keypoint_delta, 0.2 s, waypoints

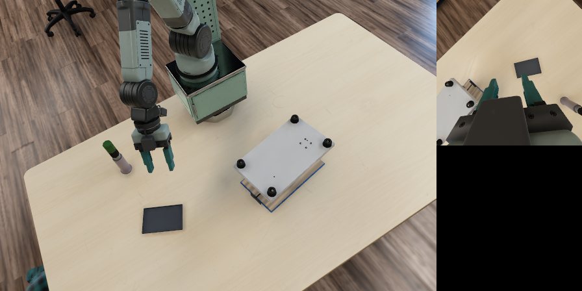R -270 773 456, 5 89 -46, -100 5 -1, 52. Camera 1084, -11 83 55, 99 13 0

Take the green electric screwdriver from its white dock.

R451498507497508518497506517
